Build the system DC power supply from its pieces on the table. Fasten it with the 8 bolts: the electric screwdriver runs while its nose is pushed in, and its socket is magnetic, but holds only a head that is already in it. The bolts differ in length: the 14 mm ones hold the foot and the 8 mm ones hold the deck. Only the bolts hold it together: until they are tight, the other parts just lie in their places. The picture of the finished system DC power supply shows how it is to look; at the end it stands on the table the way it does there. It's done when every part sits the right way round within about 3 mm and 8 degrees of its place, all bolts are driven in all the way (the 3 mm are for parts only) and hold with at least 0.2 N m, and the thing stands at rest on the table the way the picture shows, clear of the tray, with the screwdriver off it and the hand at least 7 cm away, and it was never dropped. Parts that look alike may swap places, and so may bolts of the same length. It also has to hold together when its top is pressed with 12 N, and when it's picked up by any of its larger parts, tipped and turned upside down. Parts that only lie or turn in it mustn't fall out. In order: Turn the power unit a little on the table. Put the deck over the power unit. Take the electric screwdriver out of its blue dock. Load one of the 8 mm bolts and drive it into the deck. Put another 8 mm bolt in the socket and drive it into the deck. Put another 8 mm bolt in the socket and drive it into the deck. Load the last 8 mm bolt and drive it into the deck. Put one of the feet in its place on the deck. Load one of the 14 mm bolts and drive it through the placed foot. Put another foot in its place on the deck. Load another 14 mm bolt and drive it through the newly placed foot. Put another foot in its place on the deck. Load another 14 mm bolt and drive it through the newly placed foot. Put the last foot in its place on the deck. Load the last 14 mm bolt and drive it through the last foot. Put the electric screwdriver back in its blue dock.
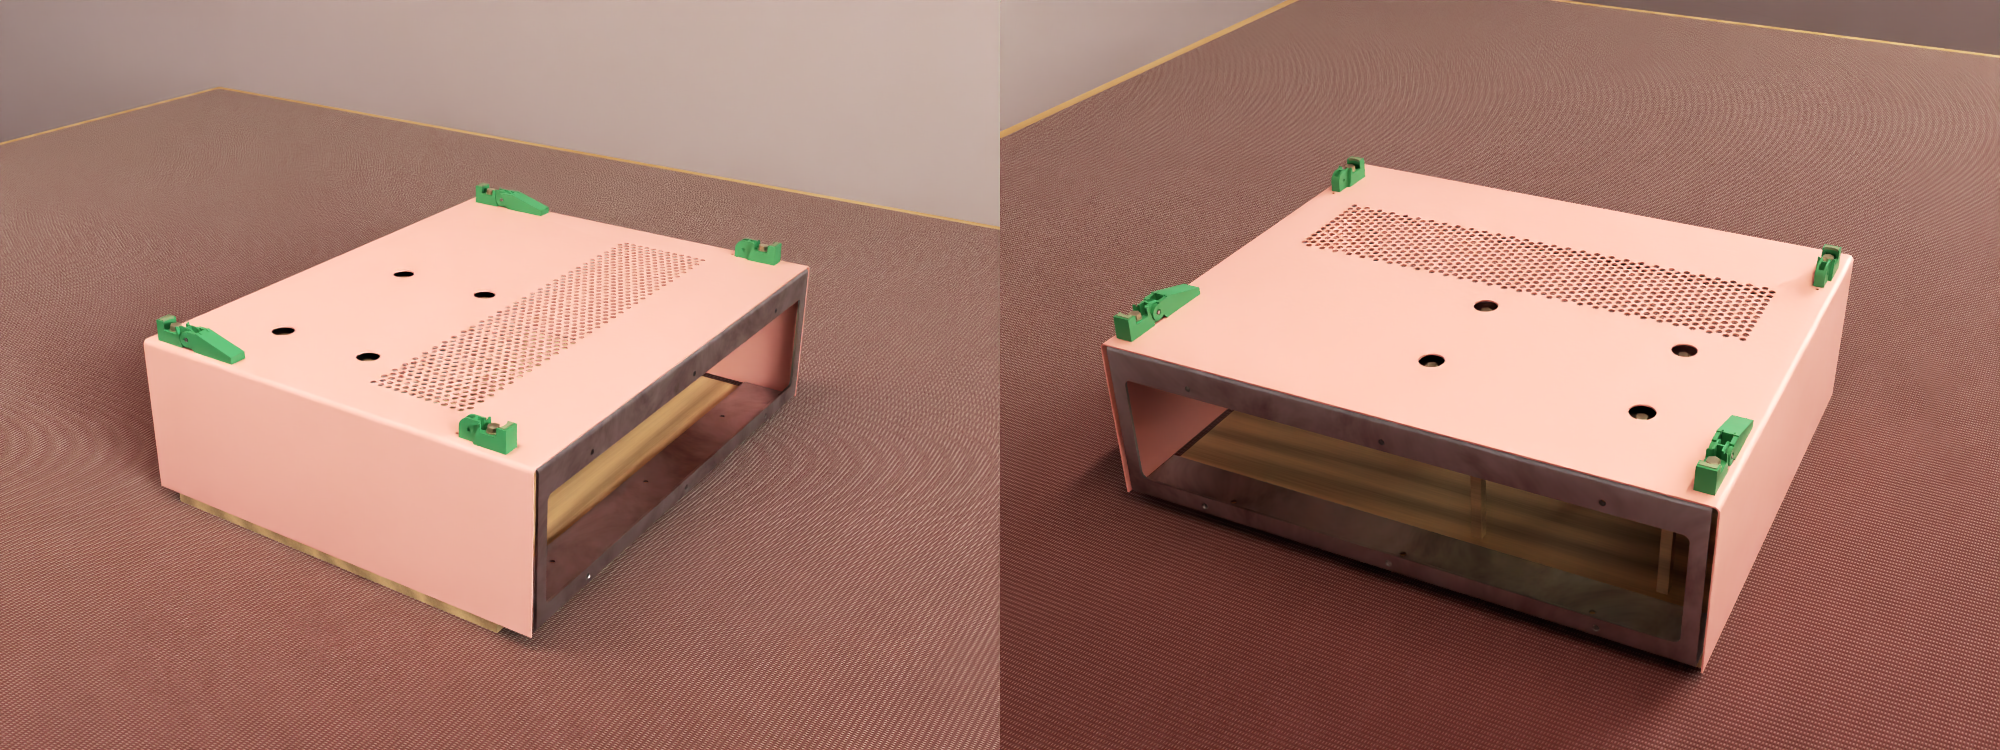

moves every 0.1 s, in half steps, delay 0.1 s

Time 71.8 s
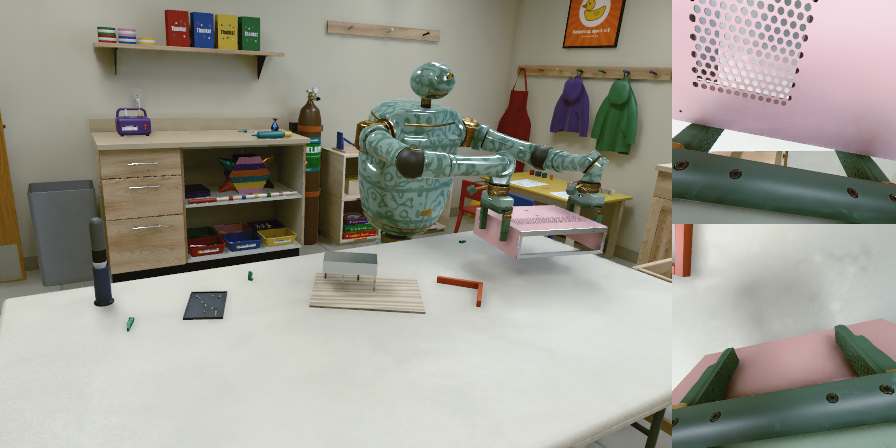C517 R626615623499600499475501597110e555560607 L707615643502600503473498596110e696569714

R509446491 L461446477497500500500
R505454484497496500500 L457458475496498501500
R504460478497494500500 L454466474497496502500
R504464478499494498500 L456468473498496501500
R502466476499494498500 L456466473497496500500
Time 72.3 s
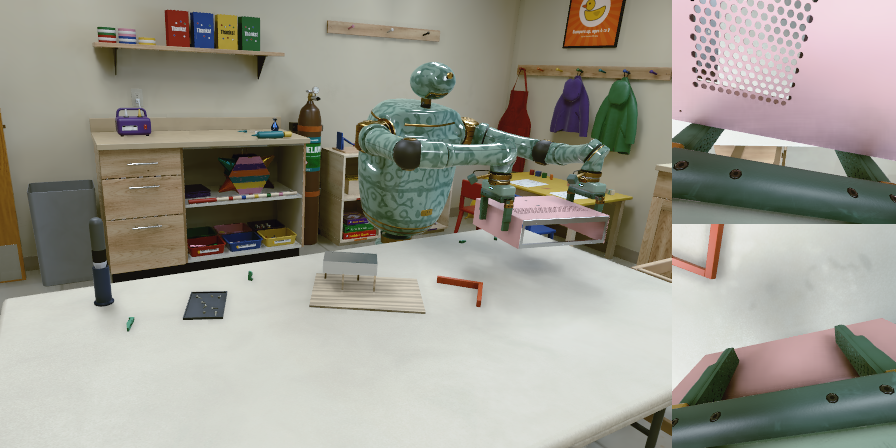C517 R624607616499600499471501596110e552554606 L704607639502600503470498595110e695564710

R499464478 L456466470
R498462480497496500500 L456468470497498502500
R499466478499494498500 L456466473498496501500
R499466478499494498500 L458466473497496500500
R499466478499494498500 L458466473497496500500
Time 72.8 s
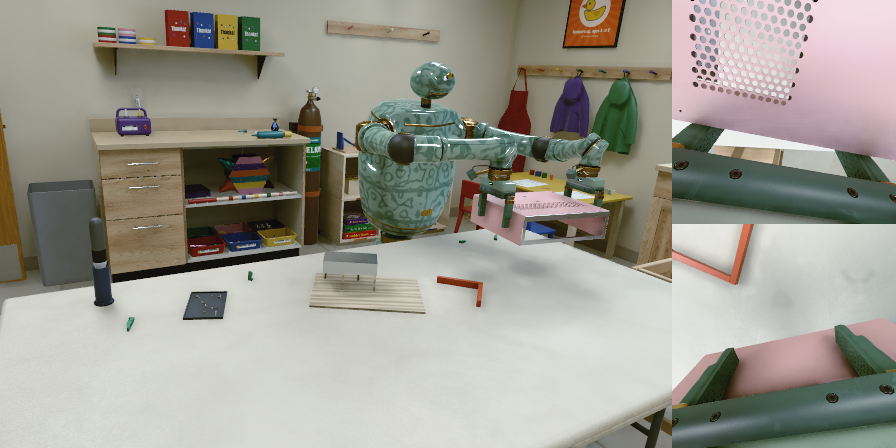C517 R620602608499600498467501594110e548550605 L699602634502600502465498594110e692561706

R499464478499494498500 L458464473497496500500
R500464480499494498500 L458466473498496501500
R500464480497494500500 L458466473498496501500
R501464477497492500500 L458466473497496500500
R499464481 L457466475497496500500
